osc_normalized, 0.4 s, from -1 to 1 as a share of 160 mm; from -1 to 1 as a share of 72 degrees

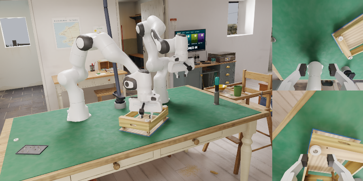R 579 -34 124, 0 0 -100, -64 -77 0, 40. L 429 331 301, 0 0 -100, 0 -100 0, 48. Camera 1746 -579 650, -89 37 -27, 40 91 -6

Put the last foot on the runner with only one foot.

[-0.168, -0.452, 0.048, 0.000, 0.000, 0.000, -0.01, 0.000, 0.001, 0.000, 0.000, 0.000, 0.000, -0.21]
